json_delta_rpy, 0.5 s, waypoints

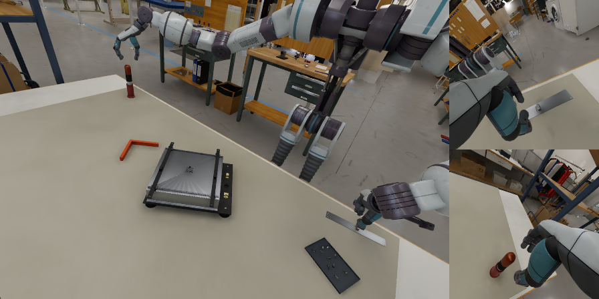R 349 -1050 242, 0 1 -100, 77 -64 -1, 59, tips 21 18 153, 33 98 155, 9 98 155. L 359 338 62, -3 -1 -100, 98 21 -3, 10, tips 25 -37 133, 26 -80 135, 8 -54 93. Base. Camera 1074 167 652, -68 -42 -60, -61 78 15

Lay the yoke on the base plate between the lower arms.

{"right": {"thumb": {"thumb_x": -0.2, "thumb_y": -0.1, "thumb_z": 0.4}, "index": {"index_x": 0.0, "index_y": 0.2, "index_z": 0.0}, "middle": {"middle_x": 0.0, "middle_y": 0.4, "middle_z": 0.2}}, "left": {"position": {"x": -16.0, "y": 19.2, "z": -57.0}, "thumb": {"thumb_x": -0.1, "thumb_y": 0.0, "thumb_z": 0.0}, "index": {"index_x": -0.5, "index_y": 0.9, "index_z": -0.3}, "middle": {"middle_x": 0.0, "middle_y": -0.1, "middle_z": -0.2}}, "base": {"forward": 0.1, "left": -0.2, "turn_left": 0.0}}
